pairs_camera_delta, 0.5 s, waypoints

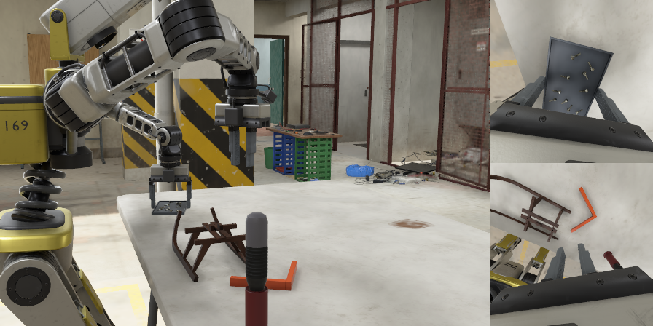R -5 -6 1121, 0 99 16, 85 8 -51, 26. L -225 125 1597, 0 99 16, 100 0 2, 96. Base. Camera 447, 0 -99 -16

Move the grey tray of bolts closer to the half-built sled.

R: position x=+0 y=+0 z=+0 rotation rx=+0.1 ry=-0.1 rz=+0.0 | L: position x=-23 y=+40 z=-52 rotation rx=-0.3 ry=-16.2 rz=-2.4 grip=-16
